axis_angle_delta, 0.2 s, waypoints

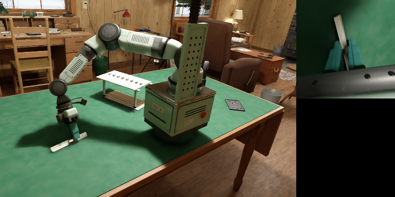R 183 432 782, -46 -10 -88, -86 -18 47, 15. Camera -661 738 1392, 69 -58 -42, -61 -79 8

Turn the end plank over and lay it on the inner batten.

position: 0.2 0.1 0.1; rotation: 0.15 -0.84 -0.52 0.1; gripper: 2.2
